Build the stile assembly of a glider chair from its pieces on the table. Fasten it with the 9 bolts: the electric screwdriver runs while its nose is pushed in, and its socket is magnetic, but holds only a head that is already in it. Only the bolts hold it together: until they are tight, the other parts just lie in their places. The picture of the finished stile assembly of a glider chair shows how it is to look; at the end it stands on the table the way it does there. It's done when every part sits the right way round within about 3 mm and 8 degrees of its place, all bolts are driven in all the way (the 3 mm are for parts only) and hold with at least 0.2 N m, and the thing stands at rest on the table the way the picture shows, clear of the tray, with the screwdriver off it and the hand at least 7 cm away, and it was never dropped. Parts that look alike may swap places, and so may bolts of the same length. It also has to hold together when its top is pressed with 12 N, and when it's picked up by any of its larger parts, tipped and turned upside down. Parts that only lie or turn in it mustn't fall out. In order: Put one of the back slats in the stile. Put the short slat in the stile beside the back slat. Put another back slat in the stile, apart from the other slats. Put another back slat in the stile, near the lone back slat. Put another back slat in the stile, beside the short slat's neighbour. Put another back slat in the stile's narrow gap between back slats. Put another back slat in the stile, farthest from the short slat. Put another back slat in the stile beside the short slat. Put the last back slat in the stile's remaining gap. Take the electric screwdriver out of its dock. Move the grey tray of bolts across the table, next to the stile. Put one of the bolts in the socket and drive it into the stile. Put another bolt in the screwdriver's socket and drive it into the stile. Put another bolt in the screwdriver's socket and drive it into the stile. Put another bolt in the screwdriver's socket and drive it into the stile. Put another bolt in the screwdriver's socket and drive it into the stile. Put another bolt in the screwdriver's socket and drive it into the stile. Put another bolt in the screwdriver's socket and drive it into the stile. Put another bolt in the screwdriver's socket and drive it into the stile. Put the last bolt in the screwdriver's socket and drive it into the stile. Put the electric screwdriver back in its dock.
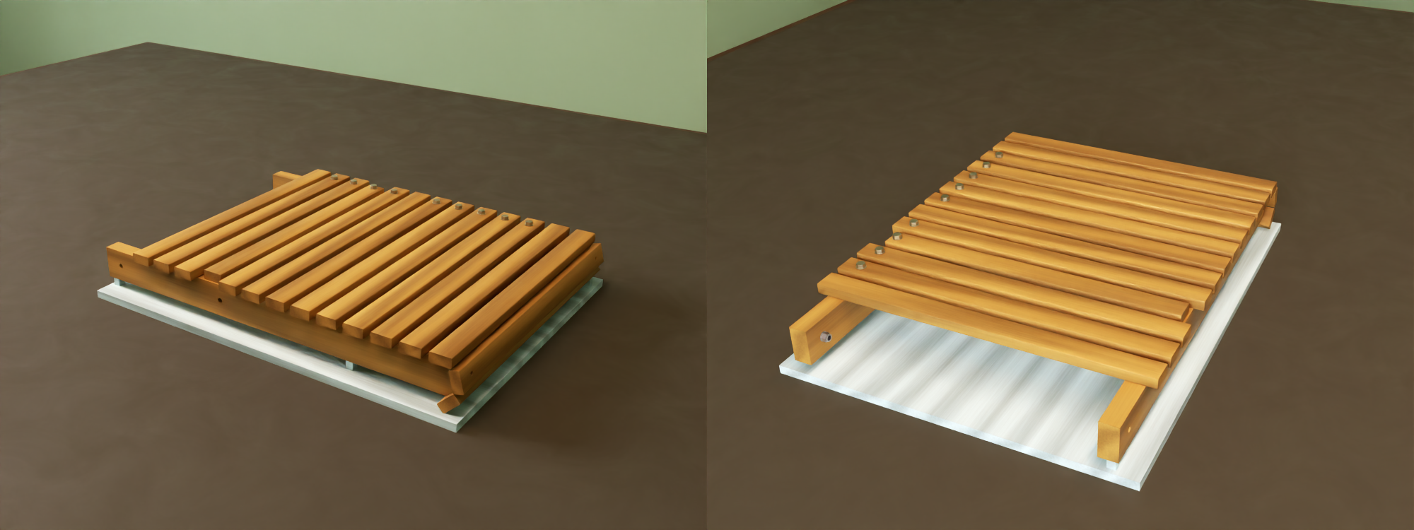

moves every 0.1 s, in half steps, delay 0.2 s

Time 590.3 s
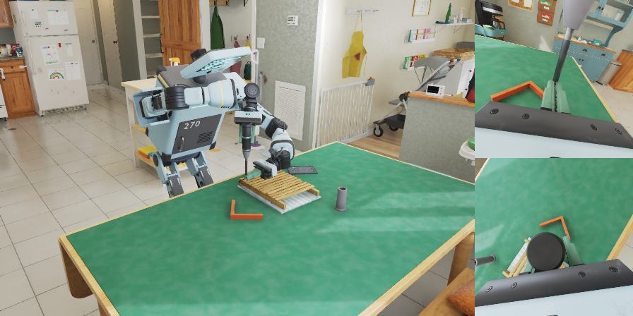C522 R507631614493587450401500514036e436586625 L507672615420515441441500581001e550651724

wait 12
L500502502500500498515
L500502502500500498511
hold
L500498500
hold
R500494502e500490506 L502498500
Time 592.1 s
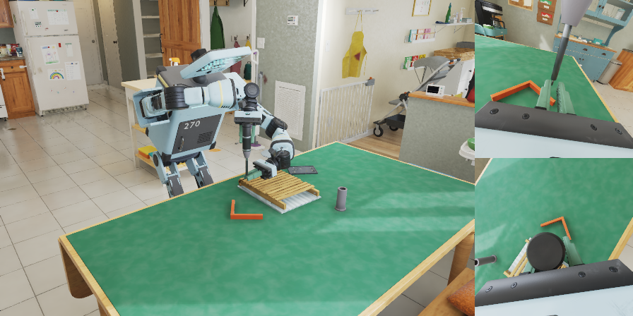C522 R508631613493586450401501514036e436586625 L507672616420515441441500581012e550651724

R500488500 L506500502
R500478500e499478510 L511498509
R504472500502494500500 L523496512502500498503
R514480499504484502500 L539506513507500492500
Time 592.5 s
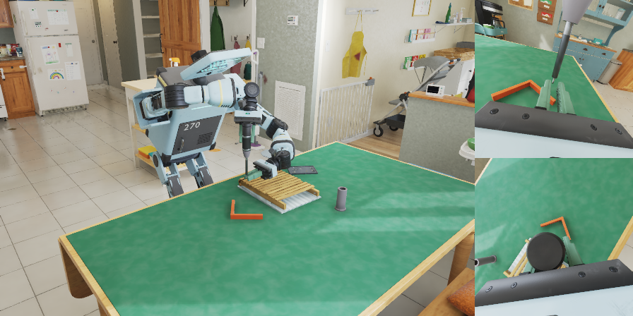C522 R508629613493586450401501514036e436584626 L508672616421515441441500580012e551651725

R529492494506470502500 L557516510511500485492
R545504489508452501500 L574522507516502477500
R557516486508436501500e497516490 L582528504520502471488
R565526483506426498500 L580532502522500470500
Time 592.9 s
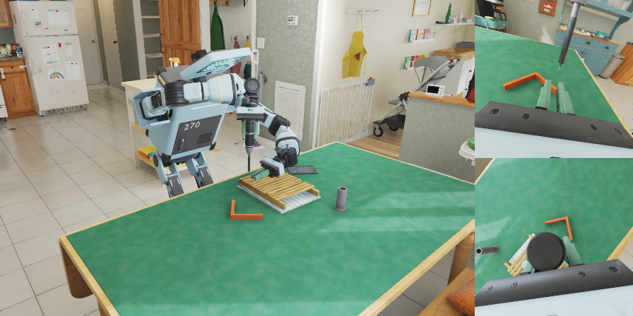C522 R512627612500588452400499497036e436583626 L518674618422525443441500580006e554648726

R571528483504420498500 L568534501520500473500
R571532483500418496500 L548538500516500479500
R569528485496422494500 L530532498509500485500
R561532486495432492500 L510528497
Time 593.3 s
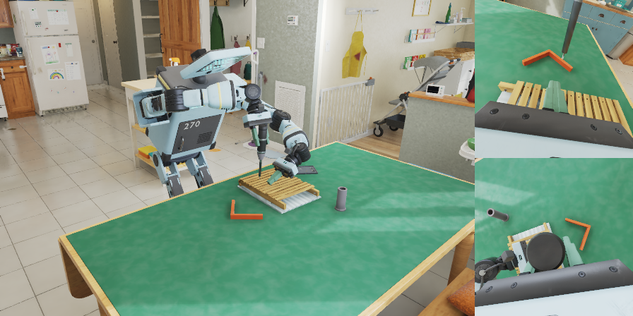C522 R526633609524590464417500445036e436588624 L534681619429548449441499581000e554639721

R551532492495444492500 L500520496
R532532494494462494500 L496512498
R518526499496478496500 L498506500
R506518502 L498502500
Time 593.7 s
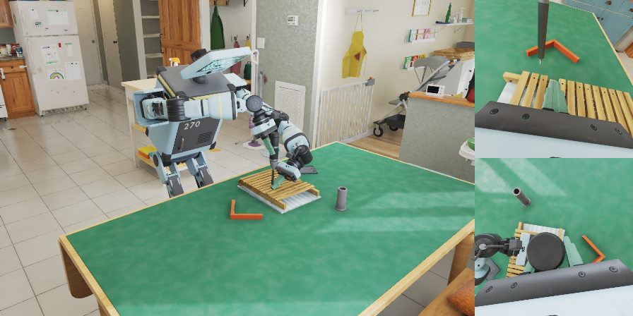C522 R539641606544587477452501412036e438599622 L536687618431553450441500581000e551639717

R500512502
R500504500500500500500
hold
R500496502
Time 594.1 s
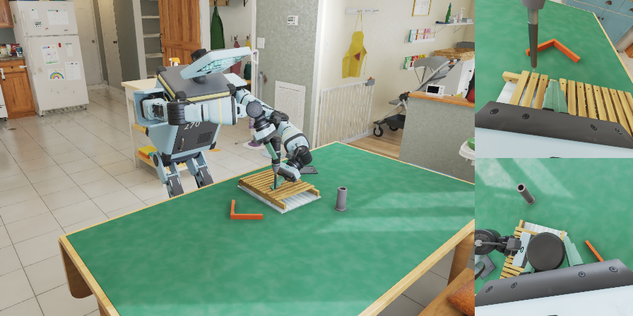C522 R540644606546586478456501410036e438601622 L536687618431553450441500581000e551639717

hold
hold
hold
hold
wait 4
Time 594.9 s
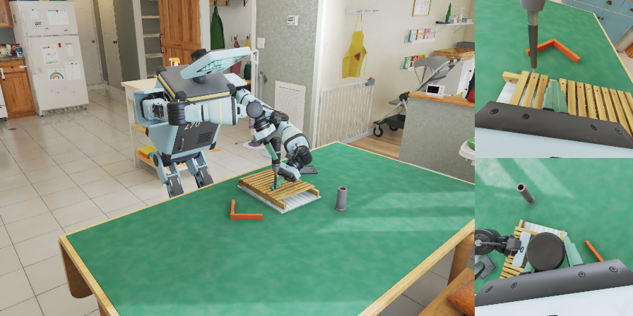C522 R540644606546586478456501410036e438601622 L536687618431553450441500581000e551639717

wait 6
R500504500 L498502500
R500512500 L496506500
R500520502 L498510502
R500522502 L500508502
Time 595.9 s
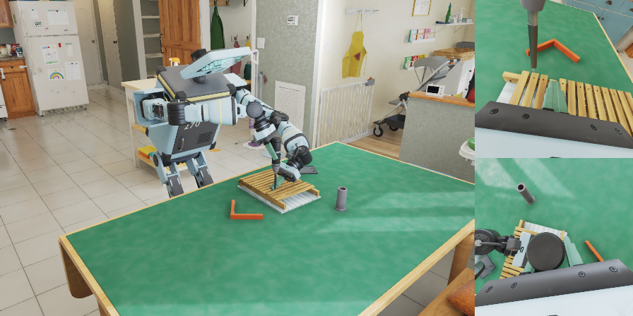C522 R540645606546586478456501410036e438601622 L536687618431553450441500581000e551639717

R500516500 L500506500
R500506500
hold
hold
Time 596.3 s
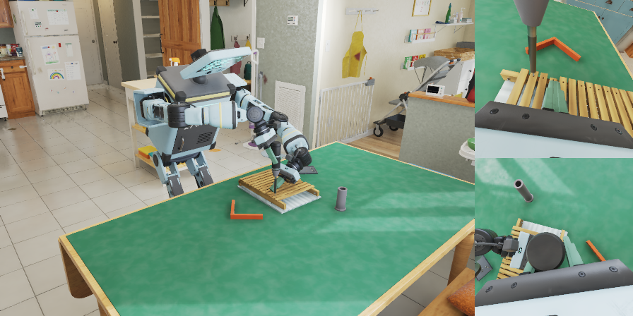C522 R540649606546586478456501410036e438604622 L535689618431553450441500581000e550640717

hold
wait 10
R498498500
R498500500
hold
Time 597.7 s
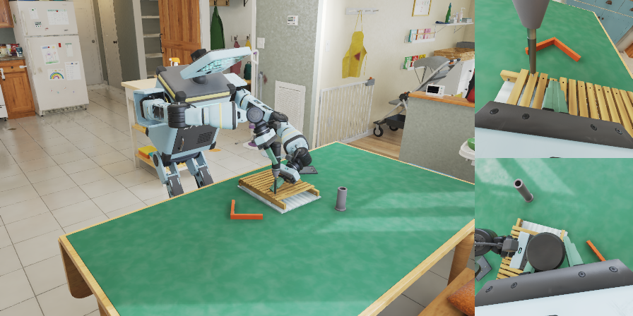C522 R540649606546586478456501410036e438604621 L535689618431553450441500581000e550640717

R500500500
hold
R498500502
hold
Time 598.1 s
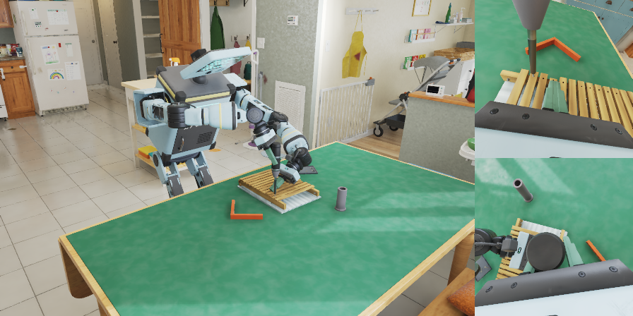C522 R540650606546586478456501410036e438604621 L535689618431553450441500581000e550640717

R498498500
R498498498
R500500496
hold
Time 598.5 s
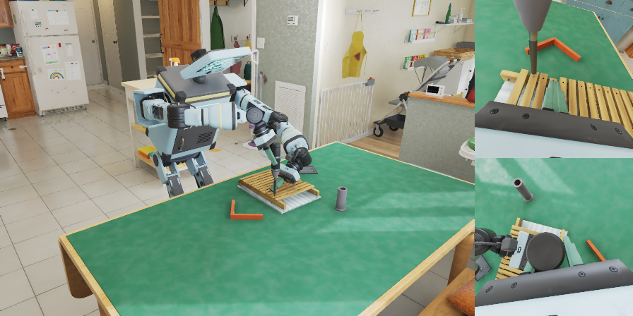C522 R540650606546586478456501410036e438604621 L535689618431553450441500581000e550640717

R504498500
R504498502
R502500504
R498500504
